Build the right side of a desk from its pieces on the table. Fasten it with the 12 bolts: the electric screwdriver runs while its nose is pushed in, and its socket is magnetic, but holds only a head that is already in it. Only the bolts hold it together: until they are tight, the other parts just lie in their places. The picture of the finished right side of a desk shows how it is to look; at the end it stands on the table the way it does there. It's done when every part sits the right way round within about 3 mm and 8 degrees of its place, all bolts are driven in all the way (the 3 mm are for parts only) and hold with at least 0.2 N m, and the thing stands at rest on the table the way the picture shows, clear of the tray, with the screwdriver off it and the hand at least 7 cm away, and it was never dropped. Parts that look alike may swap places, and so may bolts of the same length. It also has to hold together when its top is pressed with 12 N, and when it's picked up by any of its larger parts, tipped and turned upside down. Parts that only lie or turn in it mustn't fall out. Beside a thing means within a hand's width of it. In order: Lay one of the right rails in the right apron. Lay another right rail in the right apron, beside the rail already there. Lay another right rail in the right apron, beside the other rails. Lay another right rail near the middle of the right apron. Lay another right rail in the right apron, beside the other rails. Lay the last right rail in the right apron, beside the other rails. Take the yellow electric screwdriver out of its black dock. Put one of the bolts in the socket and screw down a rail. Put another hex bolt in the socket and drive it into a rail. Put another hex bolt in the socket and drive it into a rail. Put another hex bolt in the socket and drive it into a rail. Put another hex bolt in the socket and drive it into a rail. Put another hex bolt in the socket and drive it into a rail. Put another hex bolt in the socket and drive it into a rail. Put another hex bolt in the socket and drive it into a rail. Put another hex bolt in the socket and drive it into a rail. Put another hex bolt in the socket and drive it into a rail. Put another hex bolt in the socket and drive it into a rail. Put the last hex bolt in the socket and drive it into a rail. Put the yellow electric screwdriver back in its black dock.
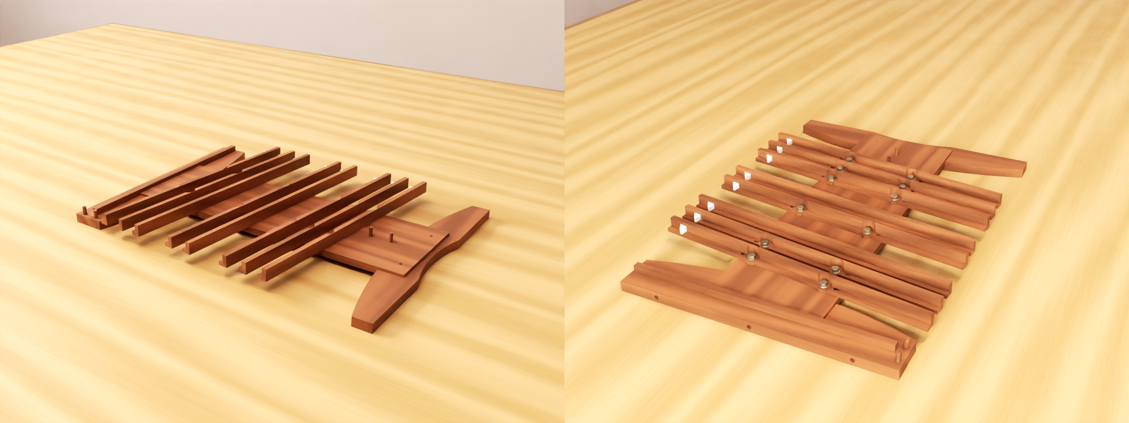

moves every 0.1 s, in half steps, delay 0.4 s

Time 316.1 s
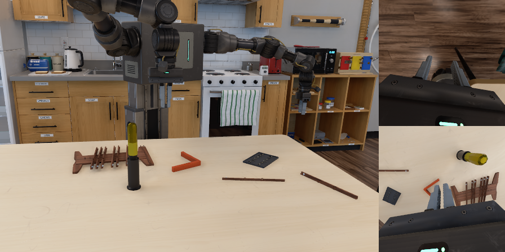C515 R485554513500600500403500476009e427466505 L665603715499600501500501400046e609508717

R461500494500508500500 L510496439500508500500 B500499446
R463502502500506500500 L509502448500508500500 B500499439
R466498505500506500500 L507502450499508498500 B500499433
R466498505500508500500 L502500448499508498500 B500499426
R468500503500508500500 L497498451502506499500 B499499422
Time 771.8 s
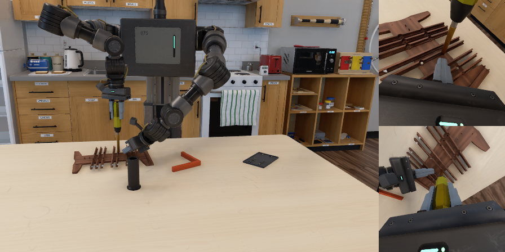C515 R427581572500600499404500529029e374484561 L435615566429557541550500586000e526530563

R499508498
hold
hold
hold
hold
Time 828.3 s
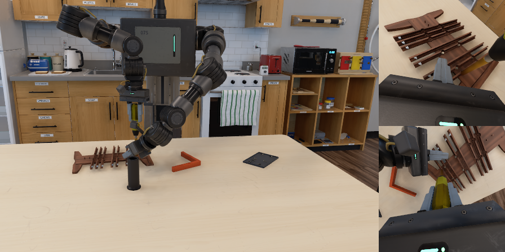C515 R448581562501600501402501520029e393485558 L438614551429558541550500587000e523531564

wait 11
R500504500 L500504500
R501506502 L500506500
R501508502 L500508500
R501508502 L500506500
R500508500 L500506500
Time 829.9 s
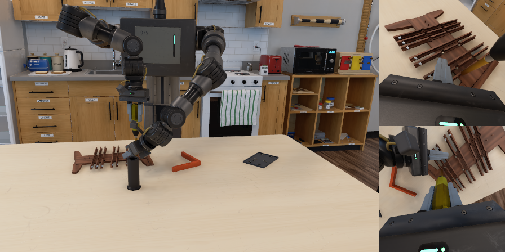C515 R448580562501600501402501520029e393485558 L438615550429558541550500587000e523531564

L502508499
hold
hold
R500508500
hold
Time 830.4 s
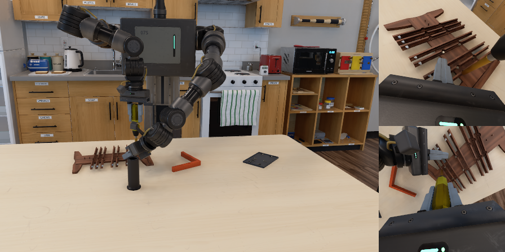C515 R449581562500600500402500520029e394485558 L438615550429557541550501587000e522532564

R499508498
hold
hold
R498506501
hold
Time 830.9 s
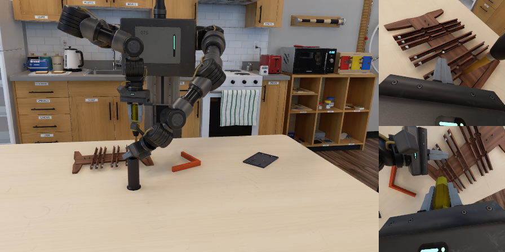C515 R449581562500600500402500520029e394486558 L438615550429557541550501587000e522532564

R500506500
hold
hold
R498508501
hold
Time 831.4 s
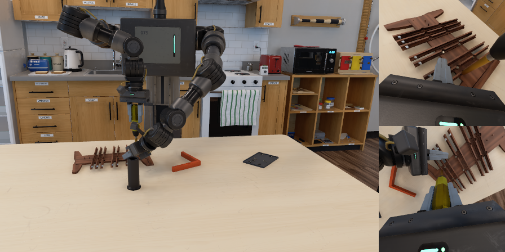C515 R449581562501600500402501520029e393486558 L438615550429557541550501587000e522532564

hold
hold
hold
hold
R500508500
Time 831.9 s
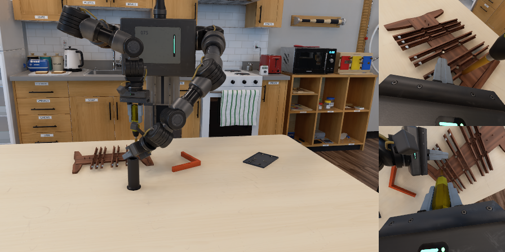C515 R448582562501600500402501520029e393486558 L438615550429557541550501587000e522532564

hold
hold
hold
hold
hold
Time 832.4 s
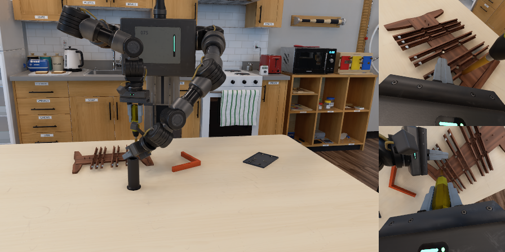C515 R449582562501600500402500520029e394486558 L438615550429557541550501587000e522532564

hold
hold
hold
R499506498
hold
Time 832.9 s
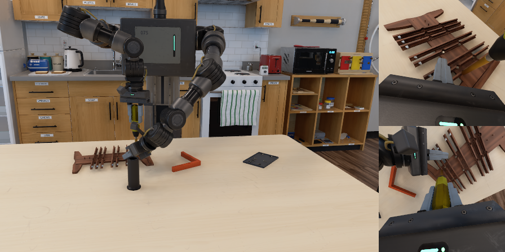C515 R449582562500600500402500520029e394486558 L438615550429557541550501587000e522532564

hold
hold
hold
hold
hold
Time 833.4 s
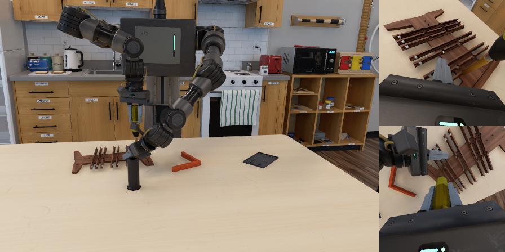C515 R449582562500600500402500520029e393486558 L438615550429557541550501587000e522532564

hold
hold
hold
hold
hold
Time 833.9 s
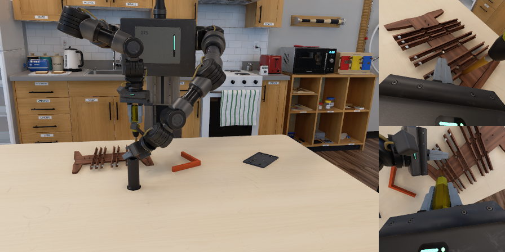C515 R449582562500600500402500520029e394486558 L438615550429557541550501587000e522532564

hold
hold
hold
hold
hold
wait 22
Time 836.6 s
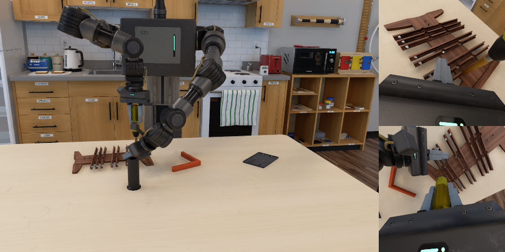C515 R449582562500600500402500520029e394486558 L438615550429557541550501587000e522532564

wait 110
R499504498
R499500498
R499492498
R500484500
R500476500
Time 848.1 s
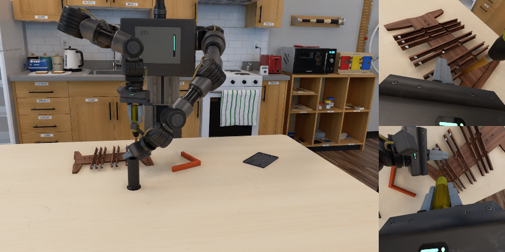C515 R449582562500600500402500520029e393486558 L438615550429557541550501587000e522532564

R500472500
R498478501 L501504502
L501496502
L507482502503496495514
L522466504508492490508
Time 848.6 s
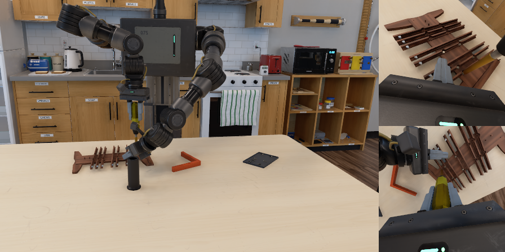C515 R449578562501600500402501520029e393483559 L438615550429557541550501587000e522532564

L546460510514484482500
L572462514520476474500
L590470517526468466500
L598476519529462463500
L603482522529460461500
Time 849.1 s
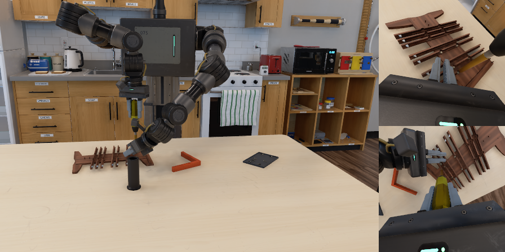C515 R448577562501600501402500520029e392482559 L443610551430560540544492589012e529525562

L610482524529458461500
L610482524529456461500
L610484524527454464500
L610488524525454464500
L608492524524452465500e572464528
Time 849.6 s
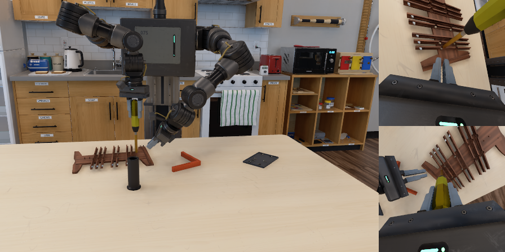C515 R448577562501600501402500520029e392482559 L471603557441573533500459591006e553513562

R501496502 L608494523524450465500
R501494502 L612498523522448465500
R500488500 L616502522520446466500
R501486498 L616504522518446466500e572496551
R500482494 L613504521516446467500
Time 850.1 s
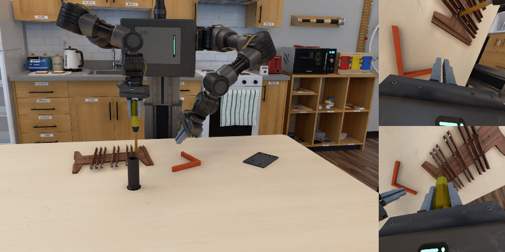C515 R448577562501600501402500520029e392482559 L497601563451583527454449573006e574504570

R499480490 L609506520512444470500
R499478482 L609508520511442470500
R499476475 L612508521511442470500
R500476469500498500500 L614510523509442473500
R500476461 L615512525507442473500e556508570
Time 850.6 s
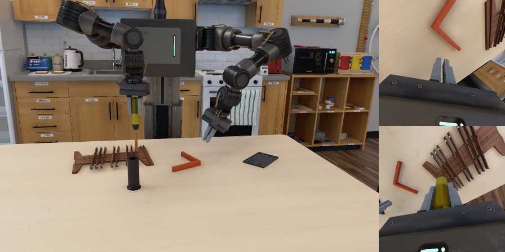C515 R449573561500600501402500520029e392480559 L526602568465592519414461532006e592501583

R500476454498498501500e503480503 L617516526503440474500
R500476452 L616518524501440475500
R500476452498498501500 L612518521500440477500
R496484455500498500500 L610526524500440477500
R498482455 L601526520497442480500e531522568
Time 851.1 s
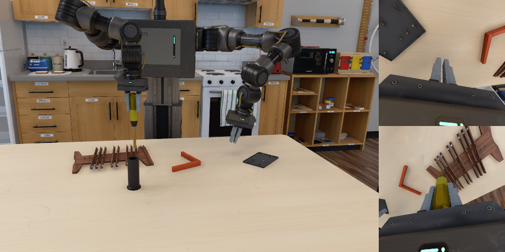C515 R449567551500600500402500519029e392476561 L558605575482598510405485474006e607502601

R499486457 L595528522495444483500
R501490465498498501500 L580530520496454485500
R501492473 L557530511495468489500
R499490480 L535524505496480493500
R498492486 L516518504499490496500
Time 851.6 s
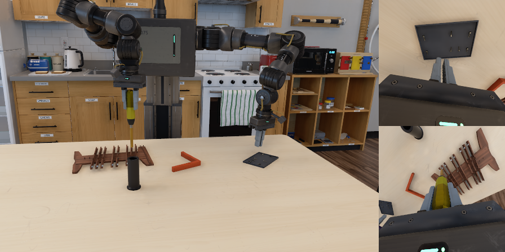C515 R448563540500600500402500518029e394473561 L583611580495600503426498433006e615504617

R500494492 L505512503
hold
hold
hold
hold
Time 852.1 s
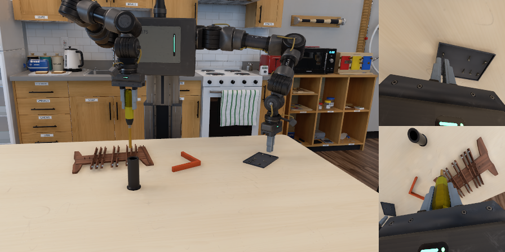C515 R448562535500600500401500517029e396472561 L591617582500600500439500421006e616506620

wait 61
L500500500500500500503
L498500501500498500500
L498504499
L498506499500496500500
L497510497500494500500
L497510497498494501500
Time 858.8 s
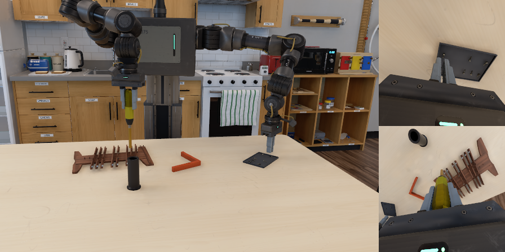C515 R448562535500600500401500517029e396472561 L592617582500600500438500421008e616506620

L498510499498494501500
L498510501
L498510499
L499510498
L500508500
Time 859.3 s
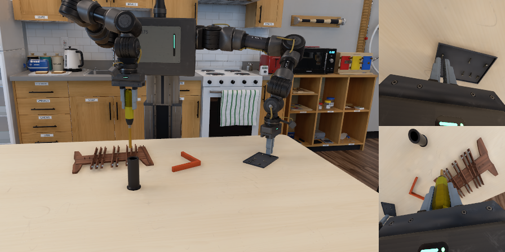C515 R448562535500600500401500517029e396472561 L591619581500600500442500419008e616508619

L501506502
L501504502
hold
hold
hold
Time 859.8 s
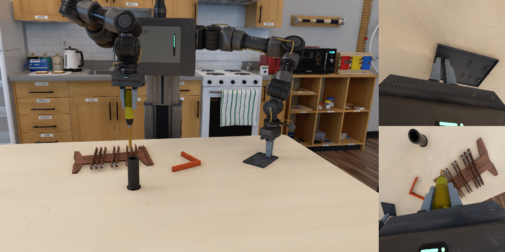C515 R448562535500600500401500517029e396472561 L591621581500600500443500418008e615509618

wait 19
L498498501500500500492
hold
hold
hold
hold
hold
L501498502
hold
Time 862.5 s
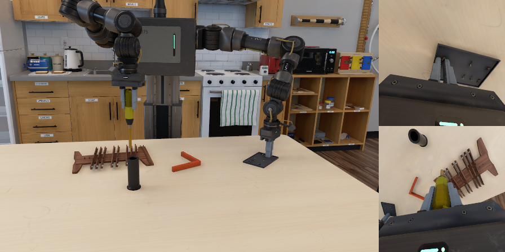C515 R448562535500600500401500517029e396472561 L591622581500600500443500418003e615509618

hold
L500500500
hold
hold
hold
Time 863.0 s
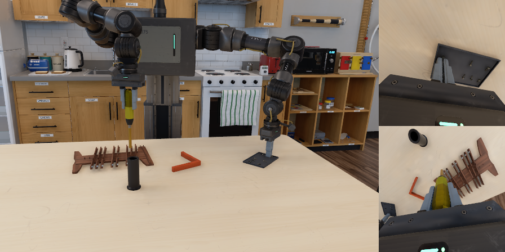C515 R448562535500600500401500517029e396472561 L591622581500600500443500418002e615509618

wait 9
L498492501
L498484501
L486472495499506502500
L470462489498514507500
L446458477495526514500
L424460471491536521500
L407464463488544524500
L399470463485548527500e492494477
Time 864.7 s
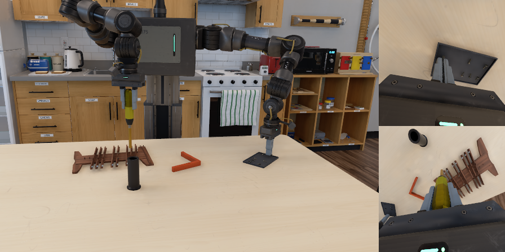C515 R448562535500600500401500517029e396472561 L589618580499600499441498420002e616507619

L393472465481550528500
L392472467478550527500
L389476466476550525500
L387482464472548526500
L390484461469546525500e480516464
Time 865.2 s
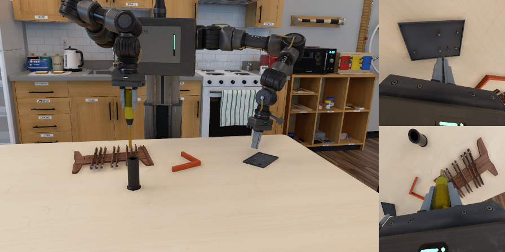C515 R448562535500600500401500517029e396472561 L567608572478597493418478447002e614505615

L394482460468546525500
L394482460465544524500
L394488460463542523500
L391492463458540522500e468534457
L389496466458538522500
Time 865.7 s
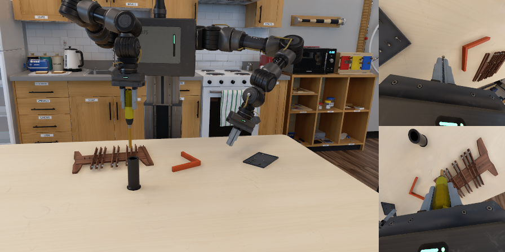C515 R448562535500600500401500517029e396472561 L539603562453587487412452493002e609509606

L392498469456536522500
L398500470454534521500
L400506469451532519500
L397508466449530520500e442558462
L397512466449526520500
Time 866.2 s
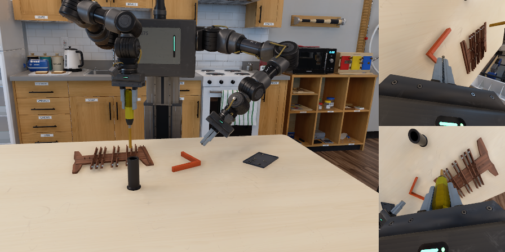C515 R448562535500600500401500517029e396473561 L511601553431570481430443542002e601518595

L399514465447524519500
L397516466446520517500
L397516466446518517500
L400516469448516516500
L412514472456512514500
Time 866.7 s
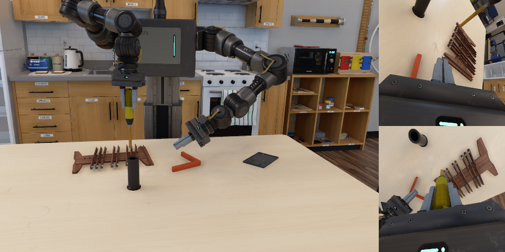C515 R448562535500600500401500517029e396473561 L484602544415547477456460580002e585533586

L423510475468506511500
L434504479479502506500e432526487
L448498483
L459494488
L473496493500500500500
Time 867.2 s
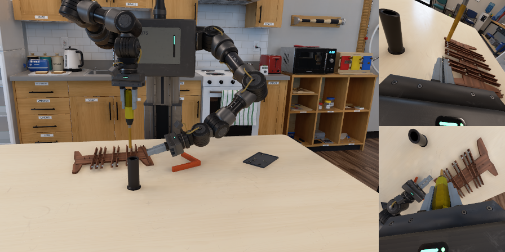C515 R448562535500600500401500517029e396473561 L459606536406524475473494596002e564549581

L482496495
hold
L496500499
hold
hold
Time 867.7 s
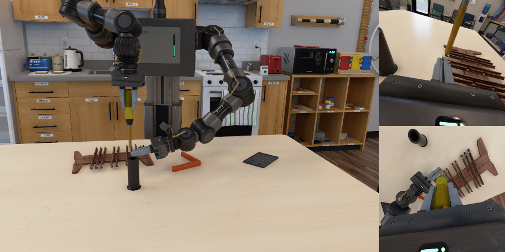C515 R448562535500600500401500517029e396472561 L448605533406521474474500596002e555551579

hold
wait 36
R497500497500512500500
R494504491500526500500
R494506491500536500500e500502500
R496504495500536500500e503492503
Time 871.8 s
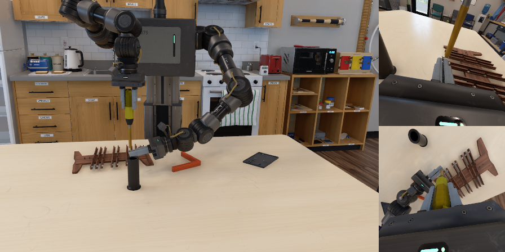C515 R448562535500600500401500517029e396472561 L447605532406521474474500596002e555551579

R499502498500536500500
R502500499500534500500 L501498502
R500502500500532500500
R501502502500526500500
R501502502500508500500
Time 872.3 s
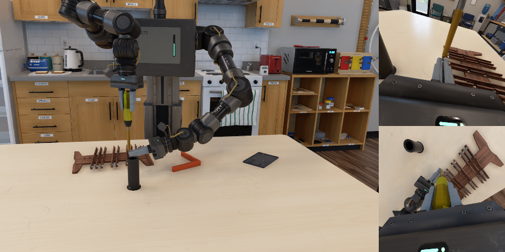C515 R447563533500600500410500544029e396473561 L447605532406521474474500596002e555551579

R501502502500488500500 L500498500
R502502501502474499500e504490501
R503500503502468499500
R501500504500468500500
R500500506499468498500
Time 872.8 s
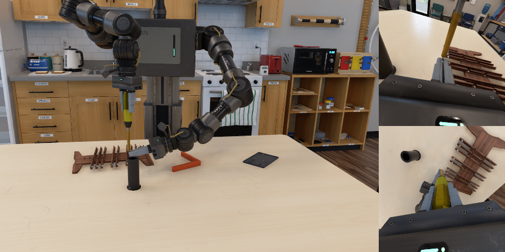C515 R447564533500600500418500557029e396474561 L447605532406521474474500596002e555551579

R495498504501468498500
R495500504502468499500
R496500501502468499500
R498500499502468499500
R501500496502468501500
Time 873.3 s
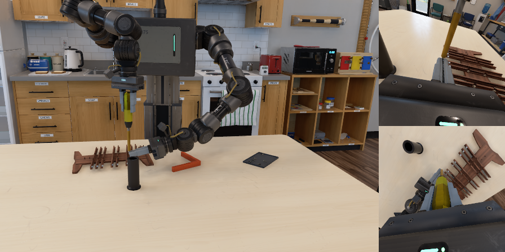C515 R447564533500600499405500530029e396472561 L447605532406521474474500597002e554550579

R503500497502468501500
R502502501500468500500
R501502504500468500500
R499500504500468500500
R497500505500468500500
